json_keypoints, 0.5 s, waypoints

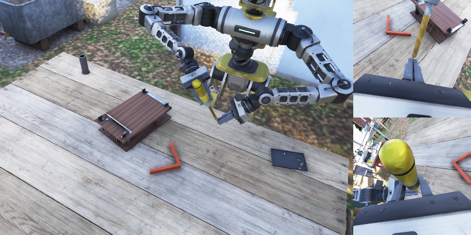R 500 -30 257, 48 71 -52, 51 -71 -49, 33. L 458 40 135, 37 -64 -67, -87 -50 0, 2. Base. Camera 1273 182 921, -66 -28 -70, -44 90 6
{"right": {"points": [442.7, -115.0, 319.6, 486.9, -11.3, 270.5, 514.0, -48.9, 244.3]}, "left": {"points": [413.7, 116.9, 215.7, 448.4, 34.6, 134.8, 467.2, 45.4, 134.8]}, "base": [0.0, 0.0, 0.000]}

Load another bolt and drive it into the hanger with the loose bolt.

{"right": {"points": [442.1, -114.9, 320.0, 488.7, -14.6, 268.5, 511.0, -45.4, 247.1]}, "left": {"points": [414.2, 114.0, 221.9, 449.8, 31.8, 141.3, 467.1, 41.8, 141.3]}}
